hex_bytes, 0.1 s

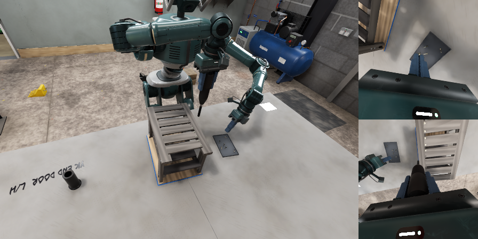R 137 344 558, 0 100 0, -91 0 -42, 37. L 320 623 607, -35 92 -17, 75 38 54, 2. Base. Camera 735, 7 69 72, 99 -10 0

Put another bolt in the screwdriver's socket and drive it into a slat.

76473C7C6800800800FEE8AB7C3791920884660FFF800800800
